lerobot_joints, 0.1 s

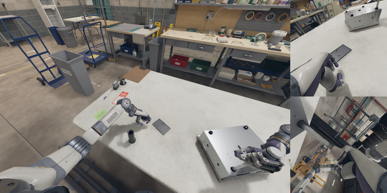R joints 13 80 -34 95 -26 106 -26, 317 -316 1033, 10 99 -7, -99 9 -11, 0, tips 16 41 123, 17 49 125, 6 41 75, -10 39 73, -22 38 70. L joints 31 19 -33 73 70 -74 -34, 527 76 801, -32 -18 -93, -50 87 0, 11, tips 17 -29 106, 17 -66 108, 7 -44 74, -10 -41 65, -21 -39 60. Torso joints 753. Base. Camera 132 12 1468, 71 11 -70, 15 -99 0
{"right_j1.pos": 12.7, "right_j2.pos": 79.8, "right_j3.pos": -34.1, "right_j4.pos": 95.1, "right_j5.pos": -26.5, "right_j6.pos": 106.0, "right_j7.pos": -26.0, "right_grip.pos": 0, "right_thumb_x.pos": 16.1, "right_thumb_y.pos": 41.0, "right_thumb_z.pos": 123.4, "right_index_x.pos": 17.1, "right_index_y.pos": 49.0, "right_index_z.pos": 124.9, "right_middle_x.pos": 6.5, "right_middle_y.pos": 41.0, "right_middle_z.pos": 74.8, "right_ring_x.pos": -9.8, "right_ring_y.pos": 39.4, "right_ring_z.pos": 72.7, "right_little_x.pos": -21.9, "right_little_y.pos": 37.6, "right_little_z.pos": 70.5, "left_j1.pos": 30.9, "left_j2.pos": 19.3, "left_j3.pos": -32.8, "left_j4.pos": 73.3, "left_j5.pos": 69.6, "left_j6.pos": -73.8, "left_j7.pos": -34.1, "left_grip.pos": 11, "left_thumb_x.pos": 17.1, "left_thumb_y.pos": -28.8, "left_thumb_z.pos": 106.1, "left_index_x.pos": 17.3, "left_index_y.pos": -66.1, "left_index_z.pos": 107.6, "left_middle_x.pos": 6.6, "left_middle_y.pos": -43.6, "left_middle_z.pos": 73.9, "left_ring_x.pos": -9.7, "left_ring_y.pos": -40.6, "left_ring_z.pos": 65.5, "left_little_x.pos": -21.0, "left_little_y.pos": -39.1, "left_little_z.pos": 59.8, "t1.pos": 752.9, "forward.pos": 0.0, "left.pos": 0.0, "turn_left.pos": 0.0}

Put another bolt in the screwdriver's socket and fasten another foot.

{"right_j1.pos": 13.2, "right_j2.pos": 82.2, "right_j3.pos": -33.1, "right_j4.pos": 97.1, "right_j5.pos": -23.8, "right_j6.pos": 106.0, "right_j7.pos": -24.6, "right_grip.pos": 0, "right_thumb_x.pos": 23.1, "right_thumb_y.pos": 71.2, "right_thumb_z.pos": 107.4, "right_index_x.pos": 24.0, "right_index_y.pos": 16.5, "right_index_z.pos": 105.1, "right_middle_x.pos": 6.8, "right_middle_y.pos": 41.0, "right_middle_z.pos": 71.5, "right_ring_x.pos": -9.8, "right_ring_y.pos": 40.5, "right_ring_z.pos": 66.0, "right_little_x.pos": -20.7, "right_little_y.pos": 39.2, "right_little_z.pos": 59.5, "left_j1.pos": 30.8, "left_j2.pos": 19.4, "left_j3.pos": -32.8, "left_j4.pos": 73.4, "left_j5.pos": 69.6, "left_j6.pos": -73.8, "left_j7.pos": -34.2, "left_grip.pos": 12, "left_thumb_x.pos": 17.2, "left_thumb_y.pos": -28.0, "left_thumb_z.pos": 106.7, "left_index_x.pos": 17.2, "left_index_y.pos": -66.2, "left_index_z.pos": 107.5, "left_middle_x.pos": 6.2, "left_middle_y.pos": -43.8, "left_middle_z.pos": 73.5, "left_ring_x.pos": -9.8, "left_ring_y.pos": -40.7, "left_ring_z.pos": 65.4, "left_little_x.pos": -21.2, "left_little_y.pos": -39.5, "left_little_z.pos": 59.3, "t1.pos": 753.2, "forward.pos": -0.1, "left.pos": -0.2, "turn_left.pos": 0.0}
